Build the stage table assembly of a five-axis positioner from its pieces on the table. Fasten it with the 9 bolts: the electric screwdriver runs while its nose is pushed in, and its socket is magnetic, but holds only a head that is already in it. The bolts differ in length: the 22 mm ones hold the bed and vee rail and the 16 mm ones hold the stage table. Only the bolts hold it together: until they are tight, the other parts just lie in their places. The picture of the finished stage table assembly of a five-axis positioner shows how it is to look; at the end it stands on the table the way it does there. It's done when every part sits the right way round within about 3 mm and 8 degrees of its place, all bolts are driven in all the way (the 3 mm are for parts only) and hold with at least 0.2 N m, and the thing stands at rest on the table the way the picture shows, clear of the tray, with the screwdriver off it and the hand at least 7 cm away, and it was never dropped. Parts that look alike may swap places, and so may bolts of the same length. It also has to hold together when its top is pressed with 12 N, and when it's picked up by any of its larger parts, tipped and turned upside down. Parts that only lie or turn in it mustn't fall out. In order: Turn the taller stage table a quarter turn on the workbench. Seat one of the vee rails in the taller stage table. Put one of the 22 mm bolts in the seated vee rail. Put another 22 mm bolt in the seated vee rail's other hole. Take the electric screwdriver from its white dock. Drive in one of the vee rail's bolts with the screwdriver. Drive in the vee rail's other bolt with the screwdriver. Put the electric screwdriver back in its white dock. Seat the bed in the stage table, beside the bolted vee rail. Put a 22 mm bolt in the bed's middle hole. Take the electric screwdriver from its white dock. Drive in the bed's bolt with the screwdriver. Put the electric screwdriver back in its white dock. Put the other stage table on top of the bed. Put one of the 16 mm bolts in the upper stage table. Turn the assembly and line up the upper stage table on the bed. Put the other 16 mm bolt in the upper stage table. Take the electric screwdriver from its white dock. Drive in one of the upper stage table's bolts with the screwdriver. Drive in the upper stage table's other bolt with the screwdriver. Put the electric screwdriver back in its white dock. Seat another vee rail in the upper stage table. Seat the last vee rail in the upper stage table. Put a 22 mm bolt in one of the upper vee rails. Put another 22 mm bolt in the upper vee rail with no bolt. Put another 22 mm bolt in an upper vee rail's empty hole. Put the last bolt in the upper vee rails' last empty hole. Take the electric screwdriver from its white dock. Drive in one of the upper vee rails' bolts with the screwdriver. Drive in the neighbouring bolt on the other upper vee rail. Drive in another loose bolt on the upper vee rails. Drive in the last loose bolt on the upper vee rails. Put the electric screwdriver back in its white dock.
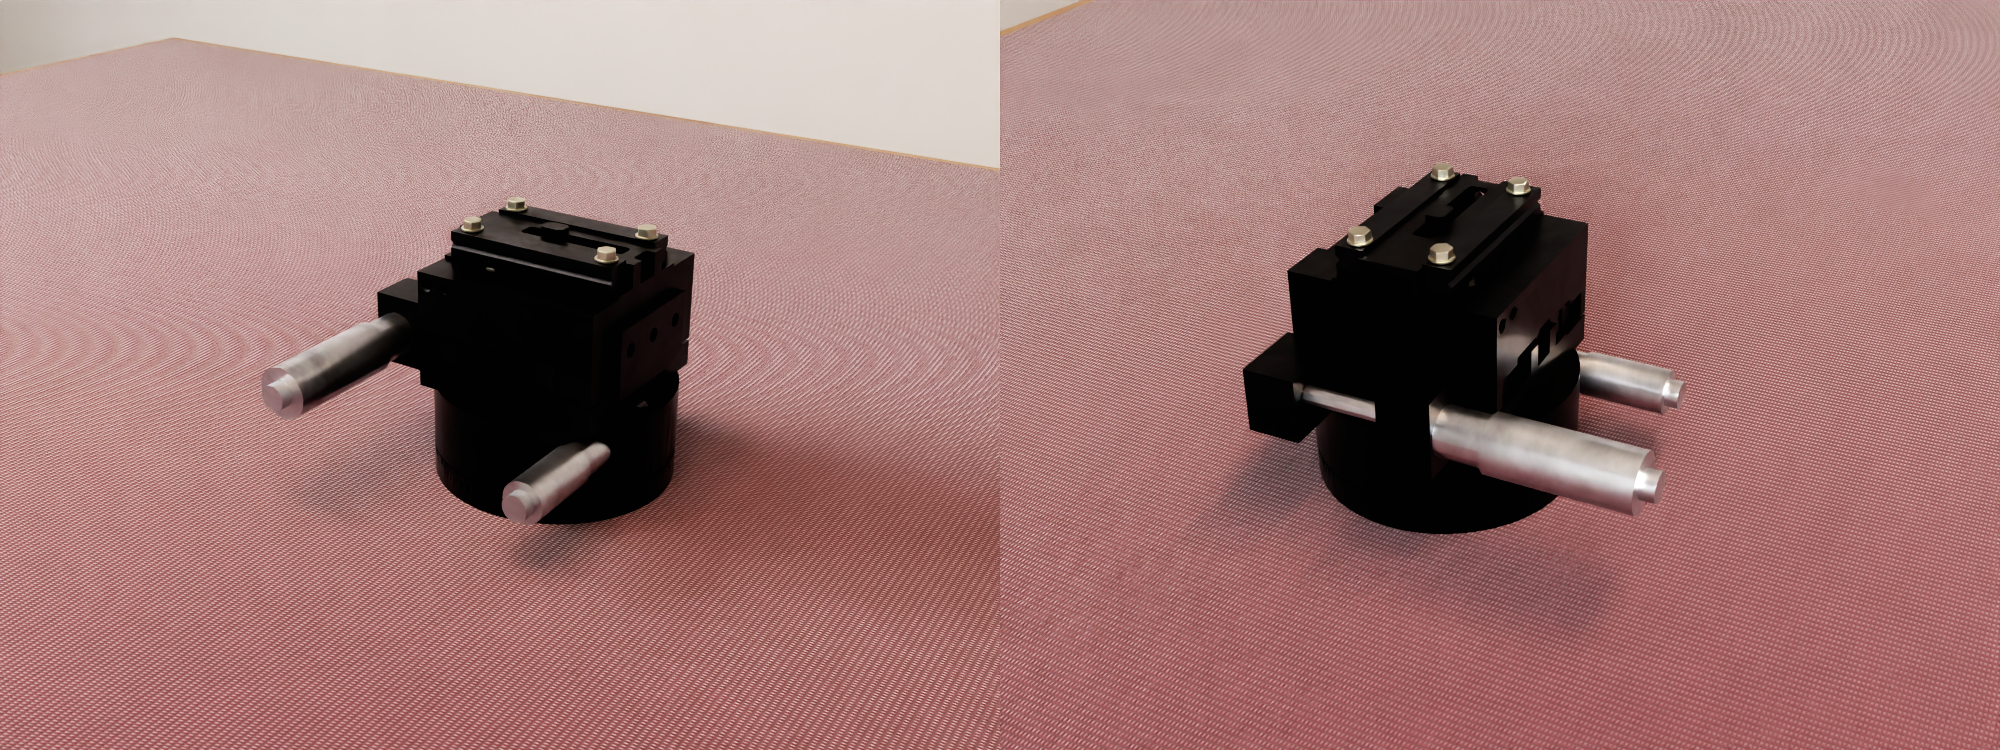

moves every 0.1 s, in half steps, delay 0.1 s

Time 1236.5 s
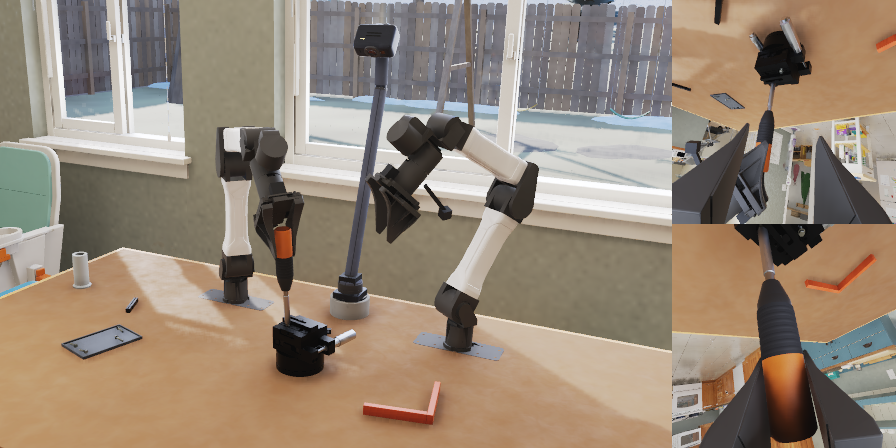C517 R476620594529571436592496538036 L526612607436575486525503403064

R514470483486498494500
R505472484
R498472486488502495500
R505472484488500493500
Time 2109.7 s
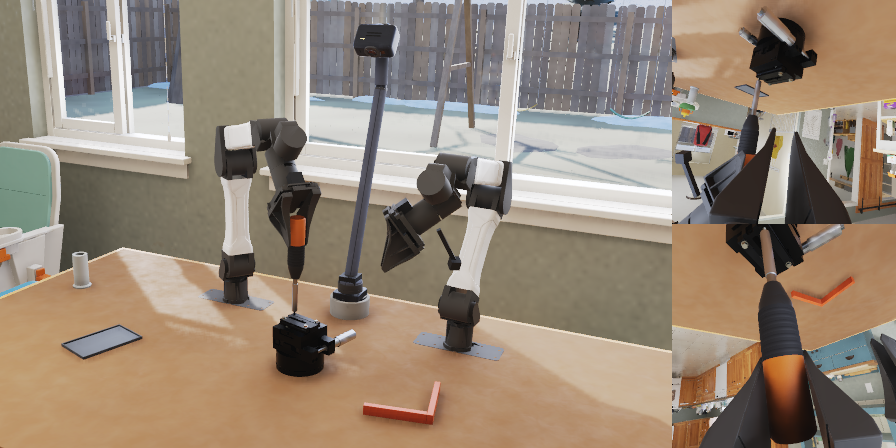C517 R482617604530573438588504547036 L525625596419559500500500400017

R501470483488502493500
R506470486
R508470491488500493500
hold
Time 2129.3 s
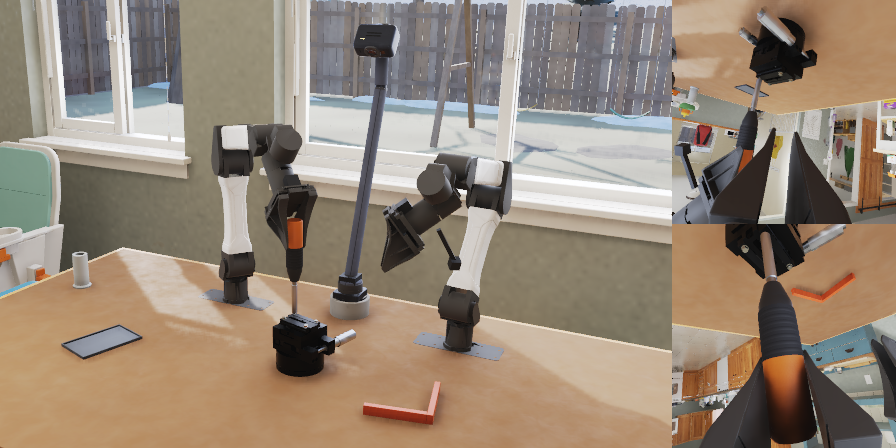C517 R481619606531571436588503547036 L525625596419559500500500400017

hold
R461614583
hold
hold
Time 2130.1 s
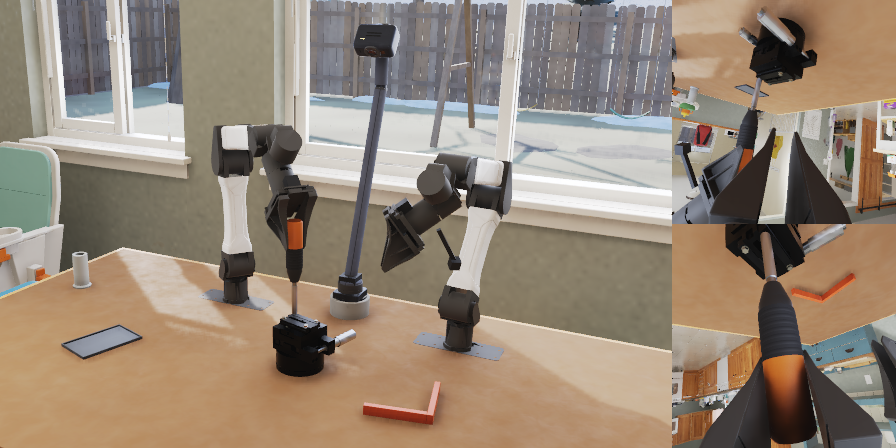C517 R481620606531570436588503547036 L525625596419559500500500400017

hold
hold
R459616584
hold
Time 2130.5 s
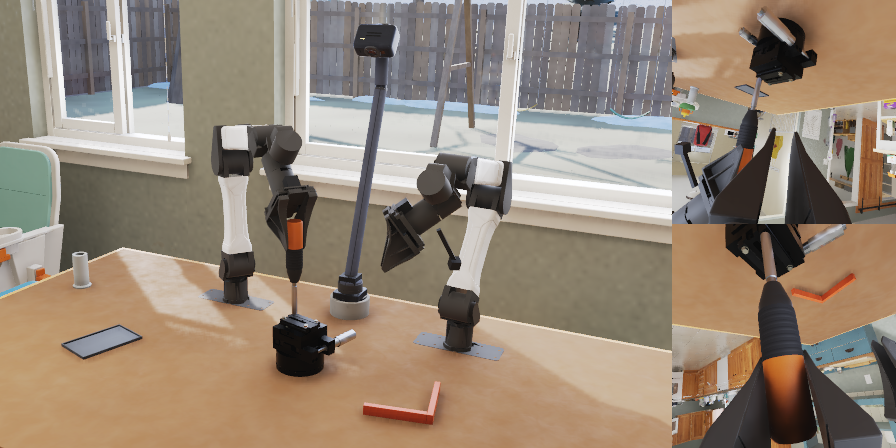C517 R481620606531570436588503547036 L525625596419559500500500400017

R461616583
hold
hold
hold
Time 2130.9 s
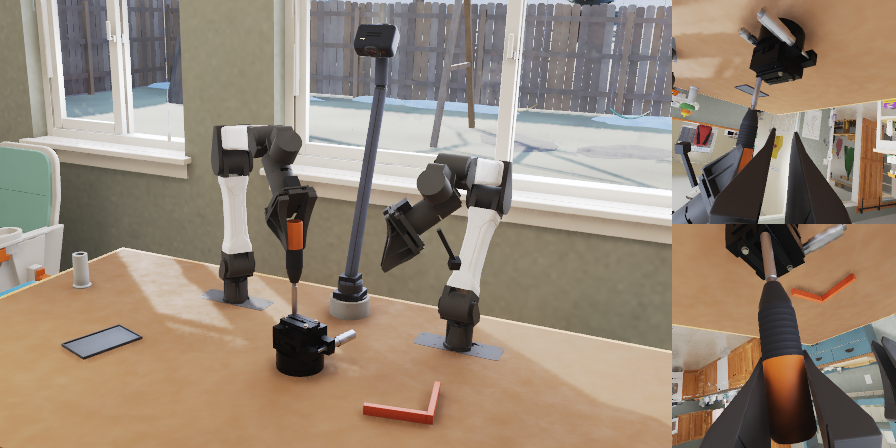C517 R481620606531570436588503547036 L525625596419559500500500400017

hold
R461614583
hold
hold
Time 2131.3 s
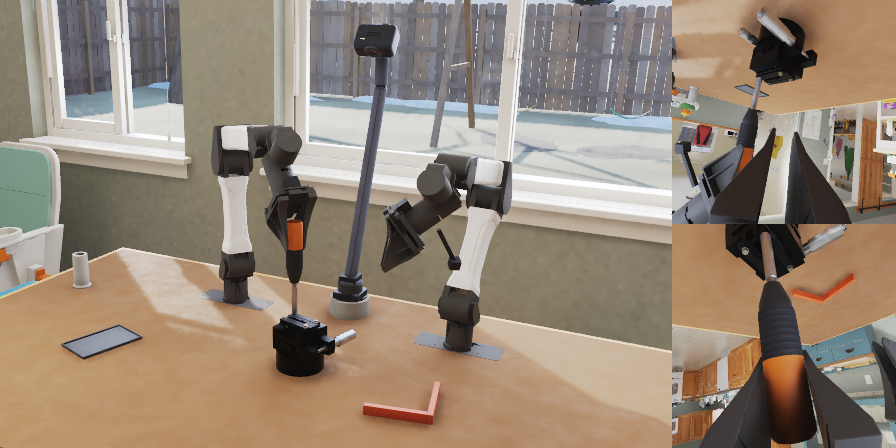C517 R481620606531571436588503547036 L525625596419559500500500400017

hold
hold
R459614584
R459616584
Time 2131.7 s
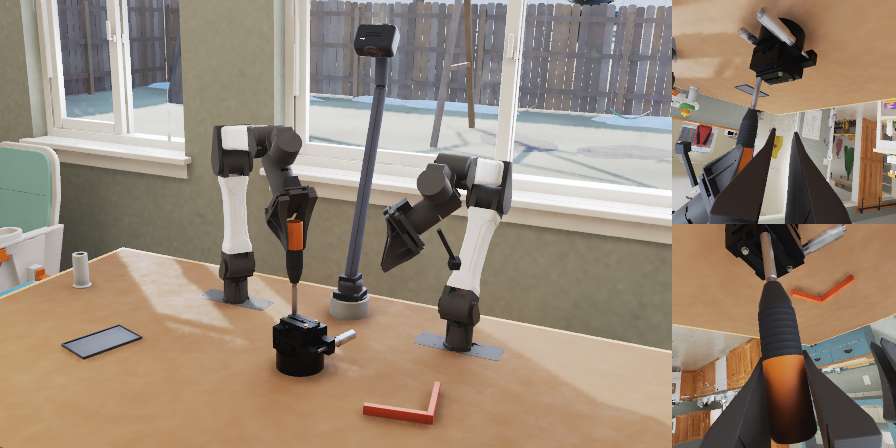C517 R481620606532570437588503548036 L525625596419559500500500400017

R457618586561502529500
R457620586
hold
hold
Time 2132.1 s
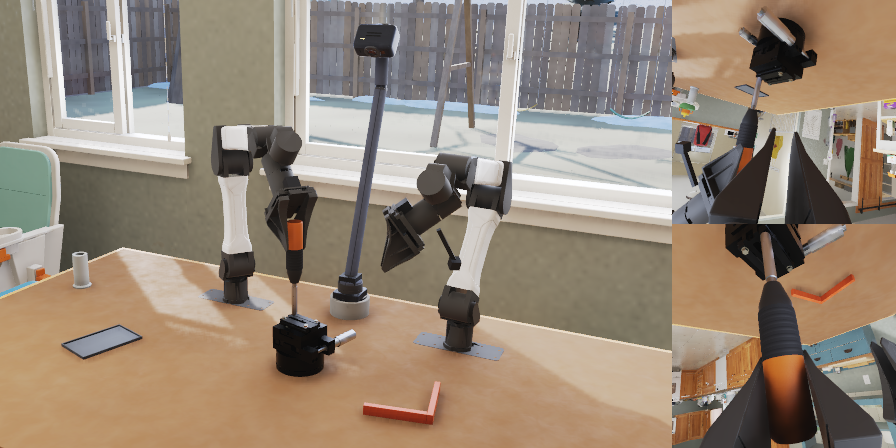C517 R481620606532570436588503548036 L525625596419559500500500400017

hold
hold
hold
hold
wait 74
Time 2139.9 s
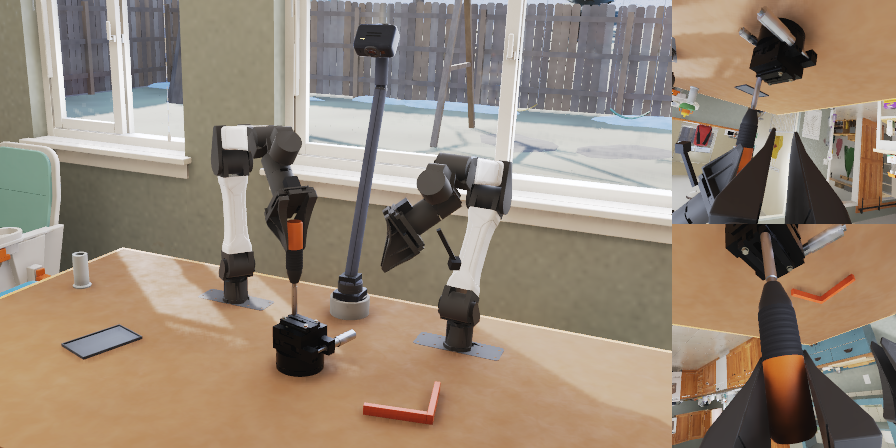C517 R481620606532570436588503547036 L525625596419559500500500400017

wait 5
R463608576557502529500
R471590561547502523500
R477570547537500518500
R483550532527500515500
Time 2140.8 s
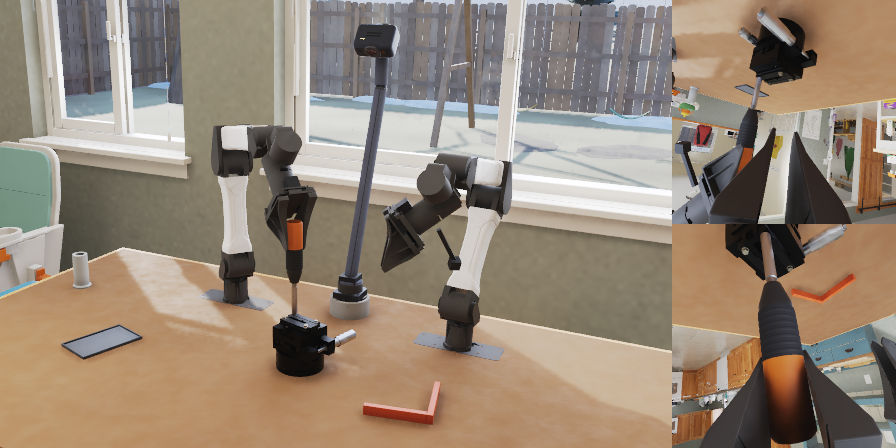C517 R481620606532570436588503547036 L525625596419559500500500400017

R492532521517500509500
R496512507510500505500
R503490495500500500500
R510466484490500495500
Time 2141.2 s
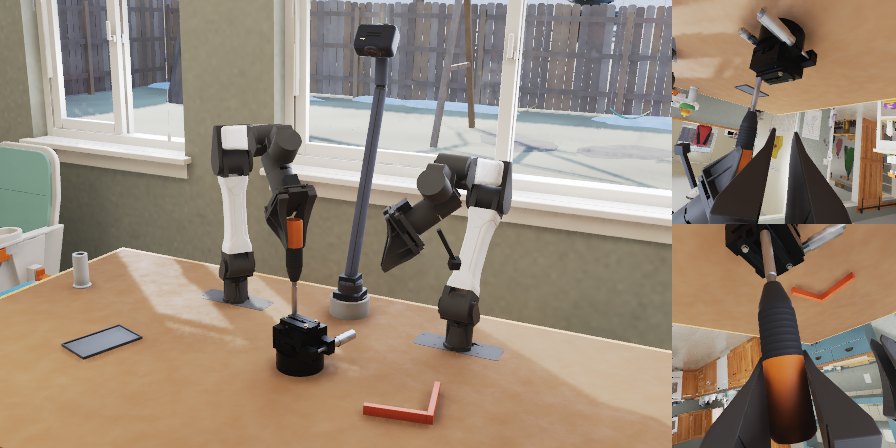C517 R481619605532569435588503547036 L525625596419559500500500400017

R511446480483500493500
R511434482
R499424482483502493500
R478418484483508491500
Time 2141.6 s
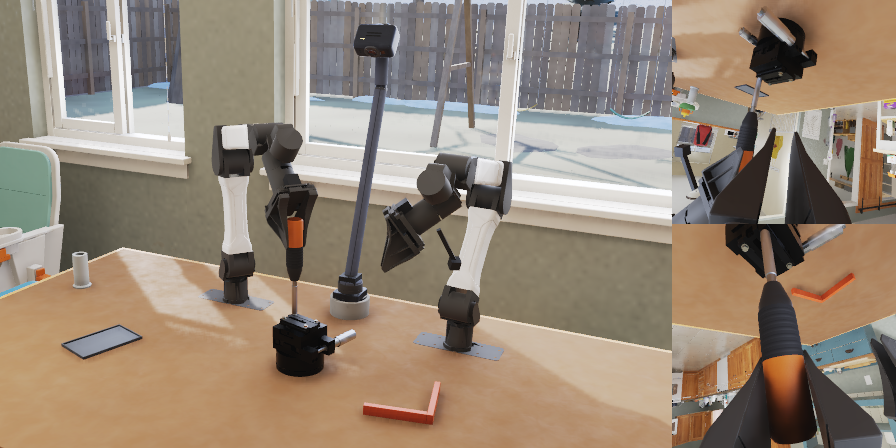C517 R481618605531570436588504547036 L525625596419559500500500400017

R450422486481516491500
R418432485481524493500
R395440490481532493500
R382438496481536493500
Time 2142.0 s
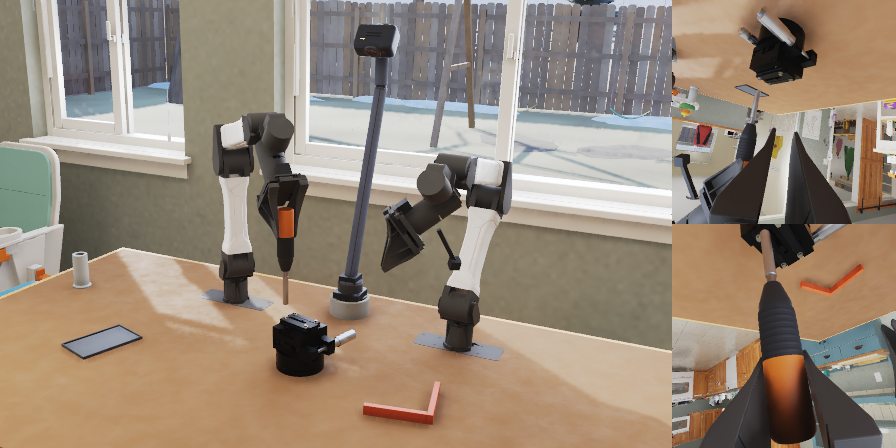C517 R474612605526570433592504540036 L525625596419559500500500400017

R376440506480538496500
R375446515482540497500
R377452523483540499500
R379456529483542499500
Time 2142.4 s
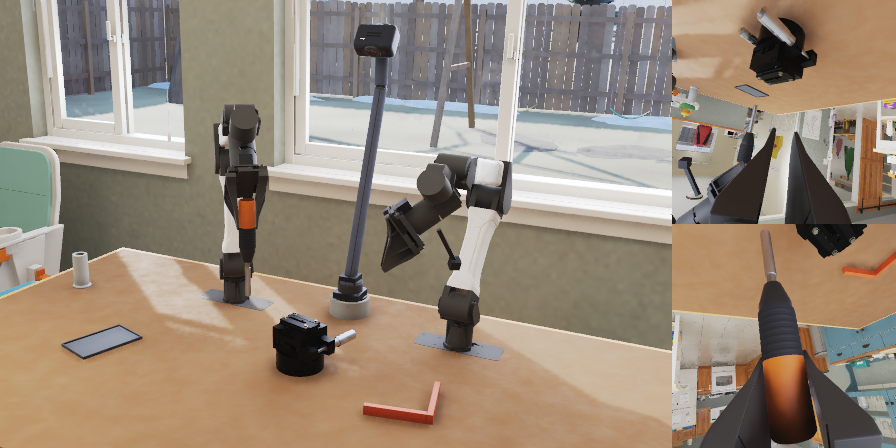C517 R452608607511569428598504519036 L525625596419559500500500400017

R379456529483544499500
R374456526484546501500
R370460521482546501500
R369462517482546503500
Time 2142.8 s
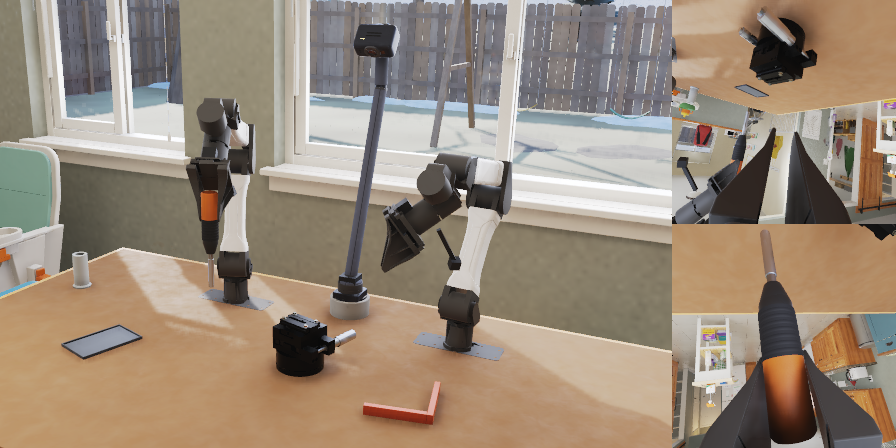C517 R431607614492569428600504493036 L525625596419559500500500400017

R371464516483546505500
R374464520483546505500
R376464525483546507500
R374464534483548507500
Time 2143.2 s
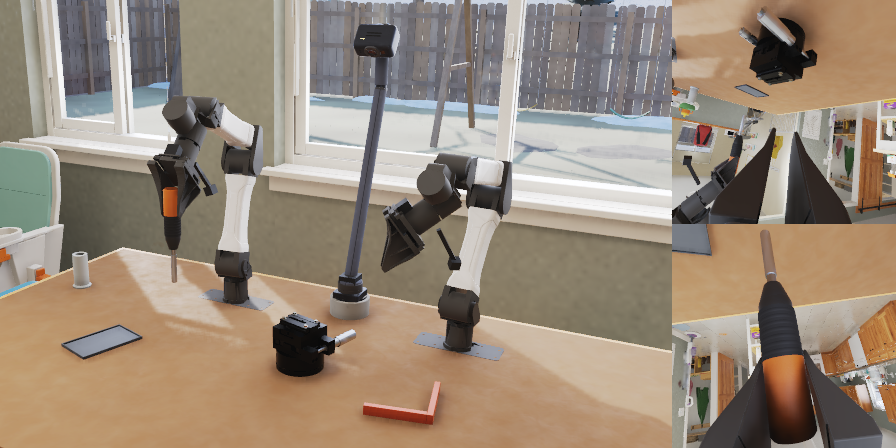C517 R410607619472569434594505466036 L525625596419559500500500400017

R377464542484546509500
R377462550485546511500
R381462557485546513500
R386460564485548513500
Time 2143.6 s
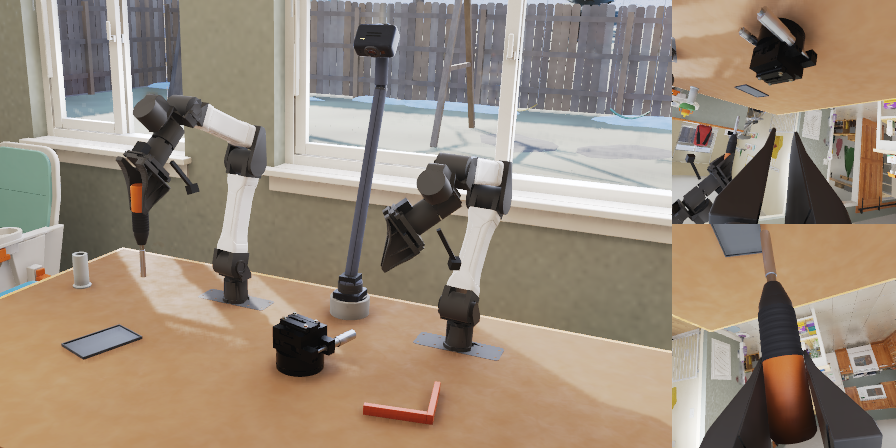C517 R390607629455570444581505441036 L525625596419559500500500400017

R391458573486548515500
R395456582486548517500
R400458589488548516500
R403462599490548516500
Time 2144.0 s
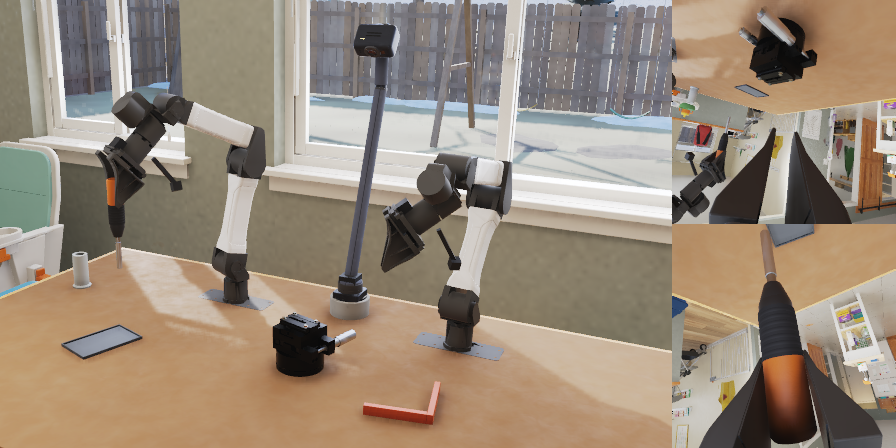C517 R374607643441570459561505421036 L525625596419559500500500400017

R401462599491546517500
R398462598493544517500
R393462595493542519500
R391464594494540521500
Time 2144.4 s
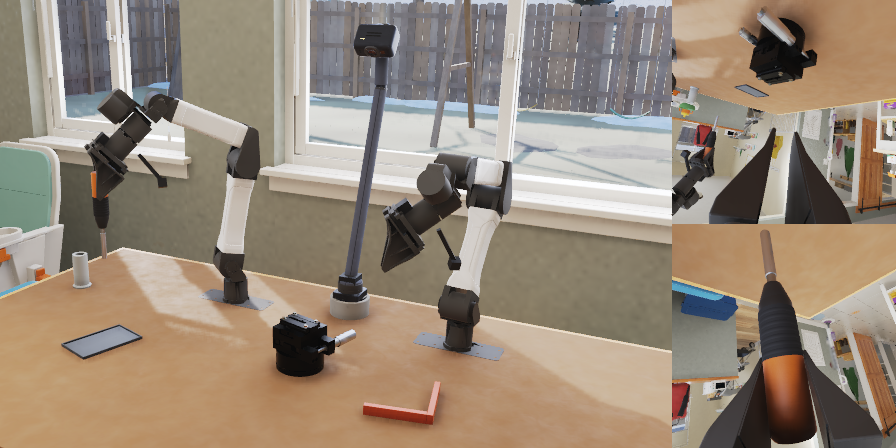C517 R360607660433570476538505408036 L525625596419559500500500400017

R395466595496538520500
R401470599496536520500
R407470606498536520500
R415472612498536520500
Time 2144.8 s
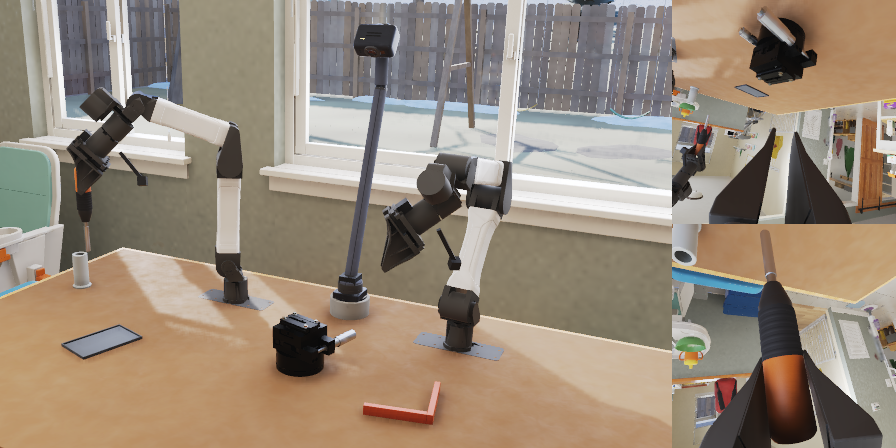C517 R345608677429570492516506401036 L525625596419559500500500400017

R420472616500534519500
R427470616500532521500
R434472614502530520500
R445474602502526520500
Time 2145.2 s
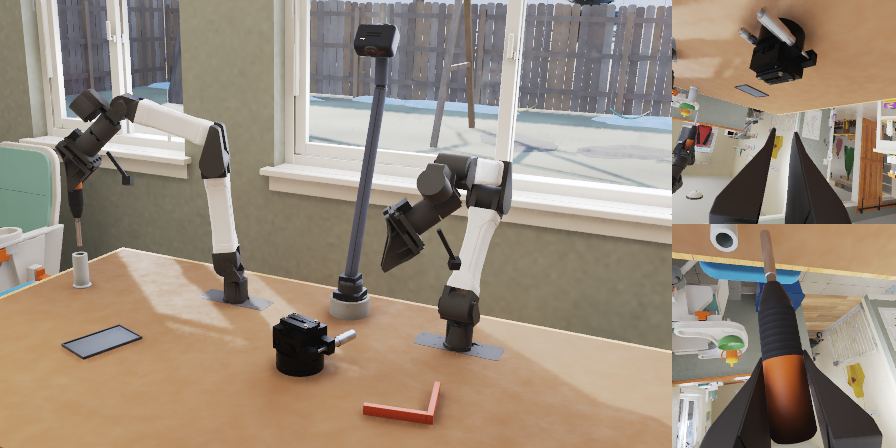C517 R334611696429570506496506400036 L525625596419559500500500400017

R459480579502520520500
R470486551
R475492527504506520500
R479494513
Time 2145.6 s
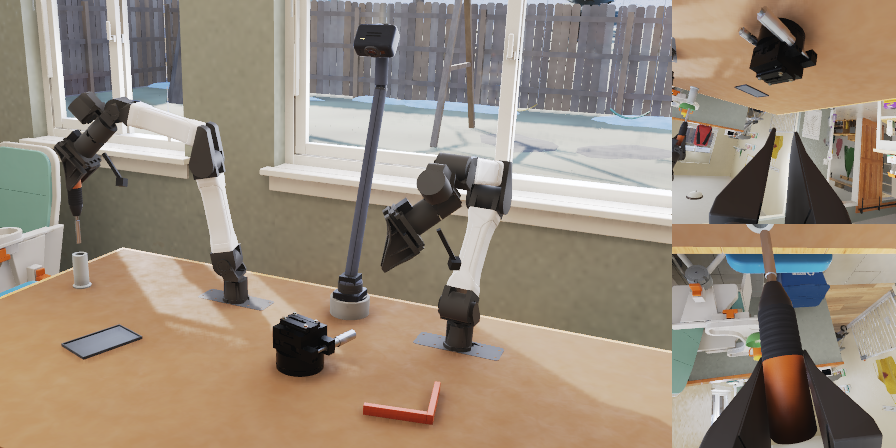C517 R329614710429569515484506401036 L525625596419559500500500400017

R485484511
hold
R483452505
hold
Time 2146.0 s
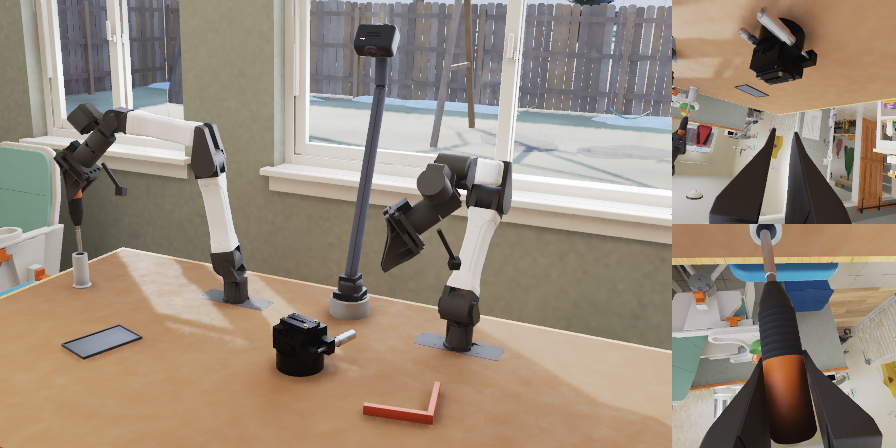C517 R329620711431570516483506402036 L525625596419559500500500400017

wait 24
R483448505
R482458503
R482472503
R481484506
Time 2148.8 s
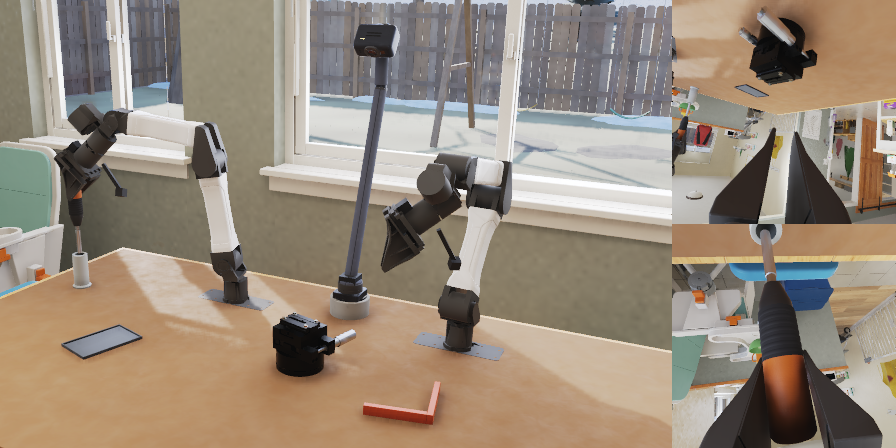C517 R329621711430570516483506402036 L525625596419559500500500400017

R481492506
R479496506
R478500505
R478502505503500522500
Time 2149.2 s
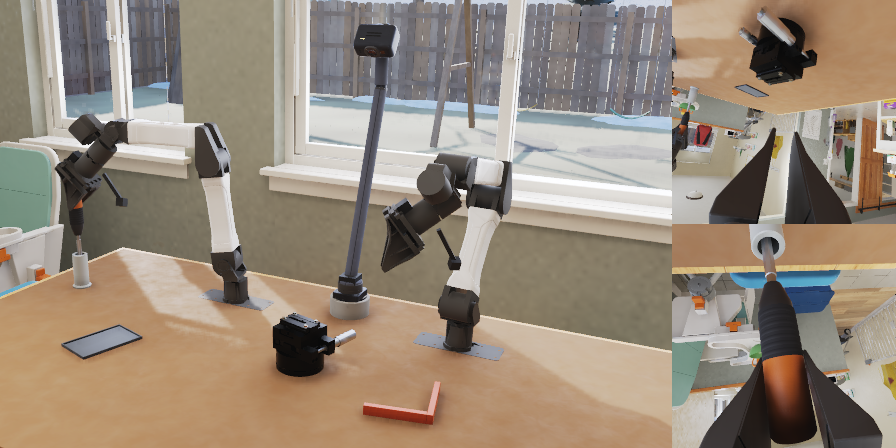C517 R329628711430570516483506402036 L525625596419559500500500400017

R478502505
R477498499
R475492501
R475484501
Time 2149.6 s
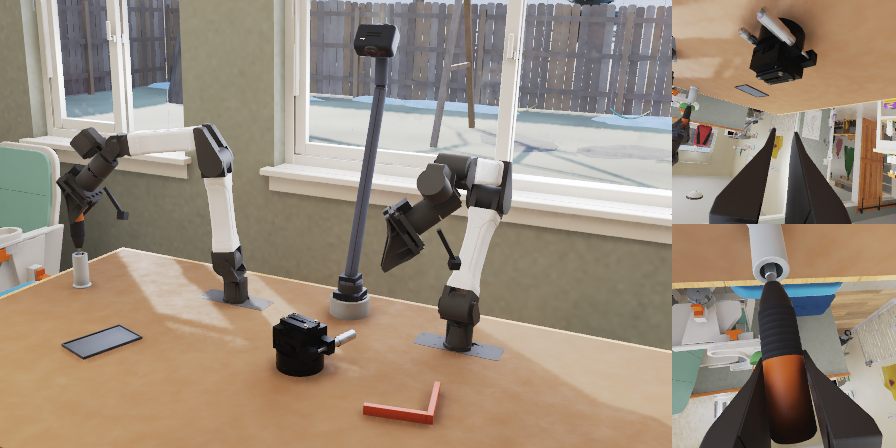C517 R328637711430570516484506402036 L525625596419559500500500400017

R475476499505498522500
R477472499
R475468501
R476462503
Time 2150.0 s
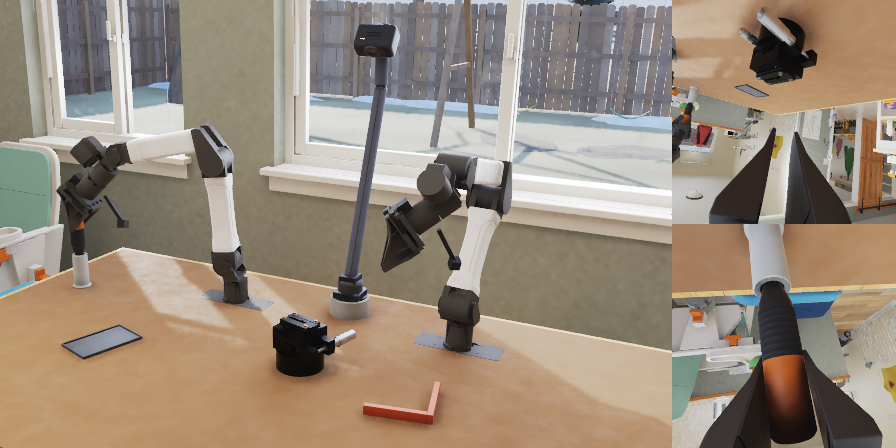C517 R328642710430570515484506401036 L525625596419559500500500400017

hold
R475450499503500522500
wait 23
R479458500501500518500
R485470500502500514500
R491480497500500508500
R495492497499500504526
R499496496499500502500
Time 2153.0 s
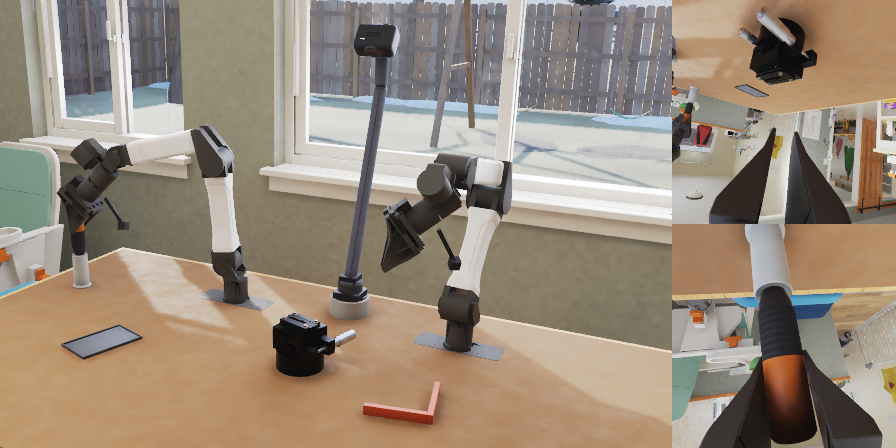C517 R329643710430570515484506401036 L525625596419559500500500400017

R499496496
hold
hold
R499498496
hold
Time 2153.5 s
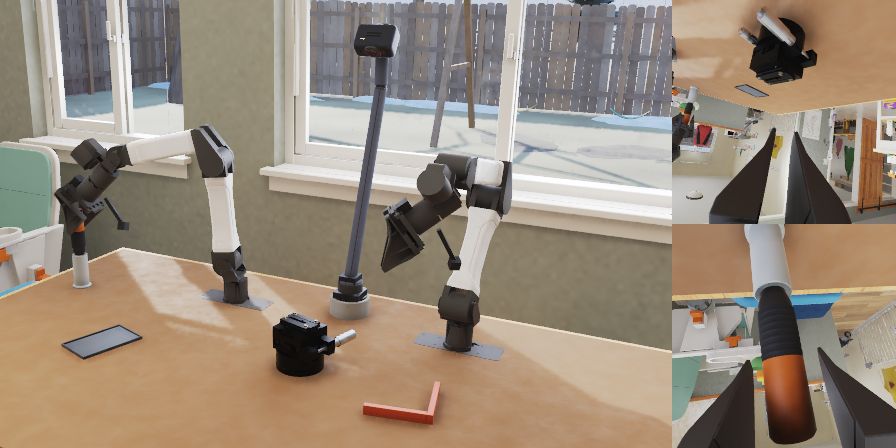C517 R329643710430570515484506401062 L525625596419559500500500400017

hold
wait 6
R505490496
R517478495
R531468491
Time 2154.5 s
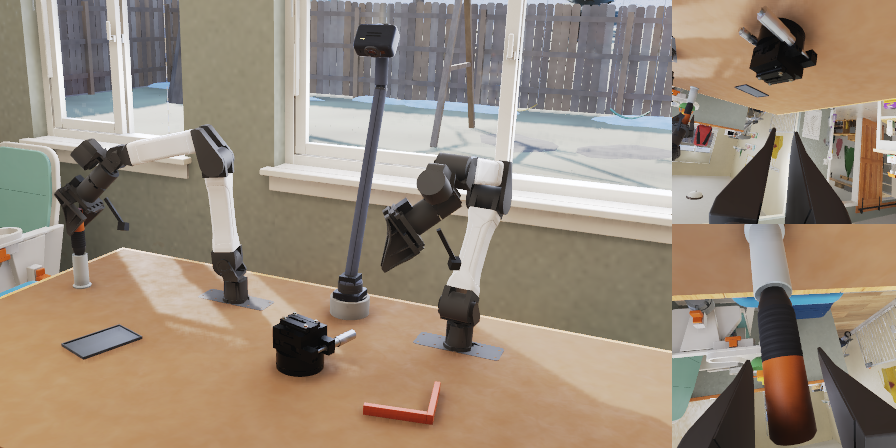C517 R329643711430570516484506402062 L525625596419559500500500400017

R540458488
R542456487499498498500
R539458492
R532460494
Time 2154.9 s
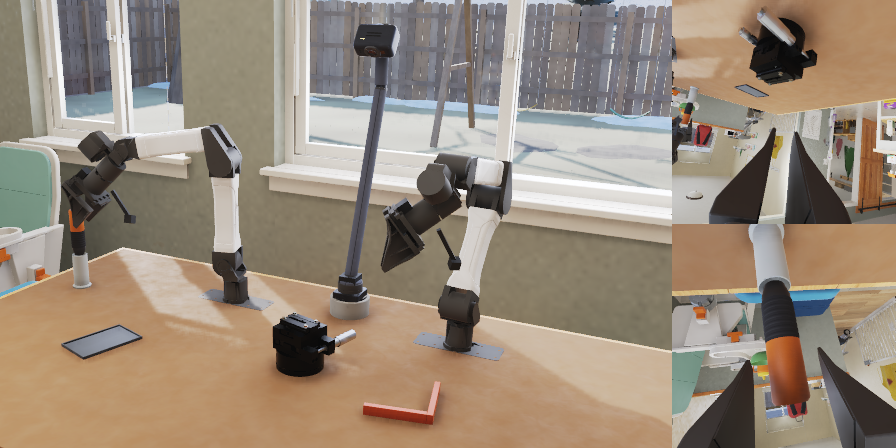C517 R334637709430570516484506401062 L525625596419559500500500400017

R525466492
R519474492
hold
hold
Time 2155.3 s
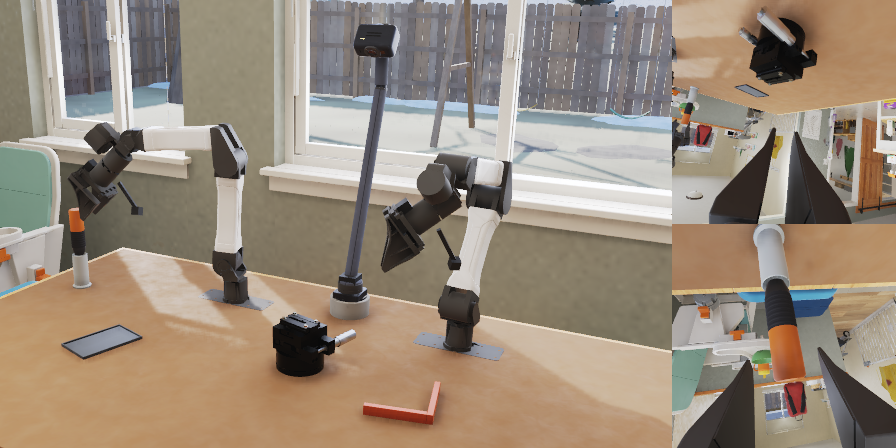C517 R339632708431570515484506401062 L525625596419559500500500400017

hold
hold
hold
hold
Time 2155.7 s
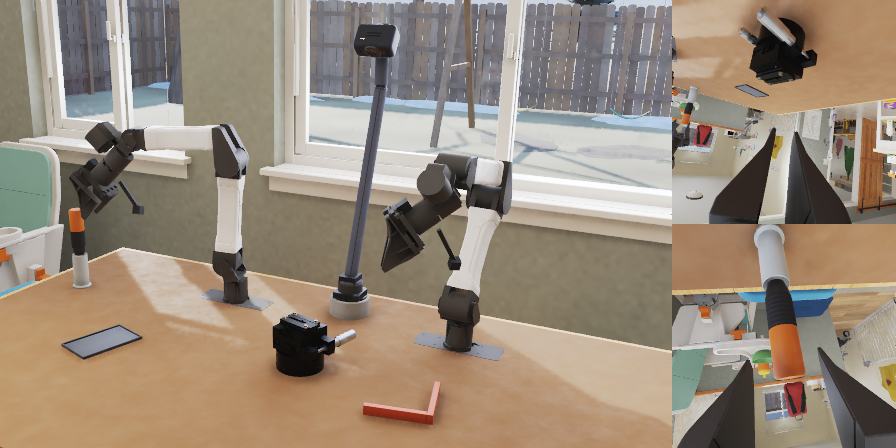C517 R340632708431570515484506401062 L525625596419559500500500400017

hold
hold
hold
hold
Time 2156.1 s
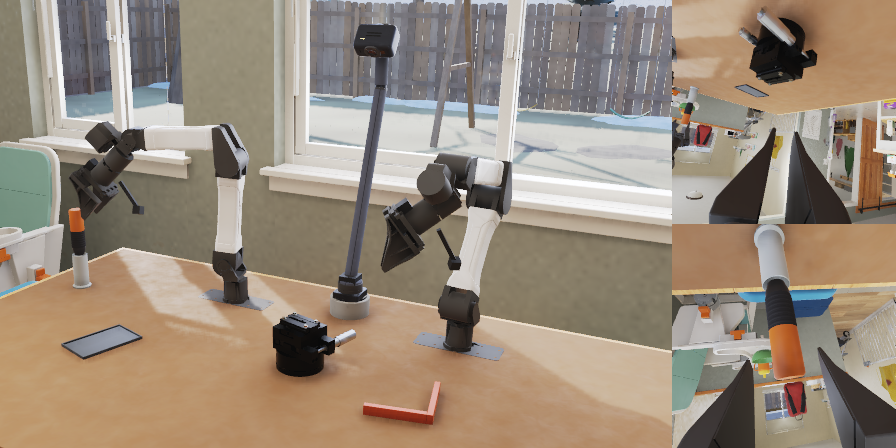C517 R340632708431570515484506401062 L525625596419559500500500400017

hold
hold
hold
hold
hold
hold
hold
hold
hold
hold
hold
hold
hold
hold
hold
hold
hold
hold
hold
hold
hold
hold
hold
hold
hold
hold
hold
hold
hold
hold
hold
hold
hold
hold
hold
hold
hold
hold
hold
hold
R501492498
done
